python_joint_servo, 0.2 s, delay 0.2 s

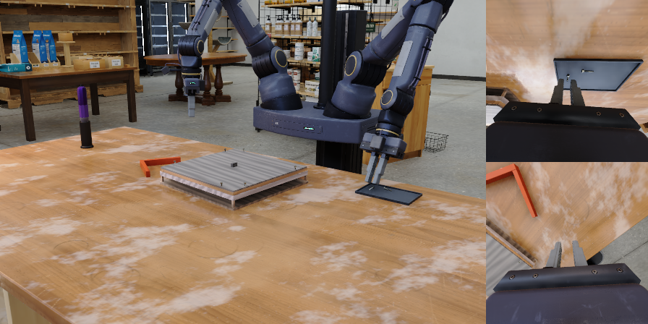R joints 1 27 -3 108 -27 46 55, 444 -250 148, 3 0 -100, -64 -77 -2, 21. L joints 55 33 14 120 12 -2 -67, 396 407 31, 44 -4 -90, 9 100 0, 13. Torso joints 507. Base. Camera 1568 932 431, -74 -62 -27, -64 76 0
right.servo_j([0.010, 0.464, -0.055, 1.877, -0.464, 0.803, 0.955])
right.gripper.move(0.021)
left.servo_j([0.963, 0.570, 0.245, 2.093, 0.211, -0.039, -1.176])
left.gripper.move(0.013)
torso.move(0.507)
base.move(0.000, 0.000, 0.000)

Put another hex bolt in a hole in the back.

right.servo_j([0.010, 0.465, -0.055, 1.876, -0.465, 0.802, 0.956])
left.servo_j([1.559, 0.809, 0.764, 2.174, -0.106, -0.251, -1.248])
